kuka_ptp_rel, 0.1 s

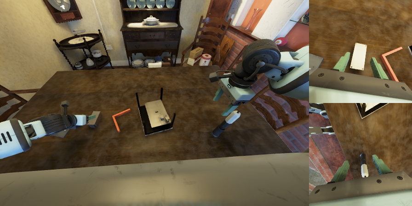R joints 103 64 -77 121 -87 99 -33, 396 -302 294, 0 0 -100, 100 -1 0, 71. L joints 79 72 -94 111 27 -37 -114, 508 380 100, 67 -7 -74, -10 -99 0, 62. Torso joints 477. Base. Camera 141 -5 633, 64 -4 -77, -6 -100 0

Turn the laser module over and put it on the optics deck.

L: PTP_REL {A1 -0.75, A2 -1.82, A3 0.22, A4 -2.08, A5 -0.86, A6 0.12, A7 1.00}
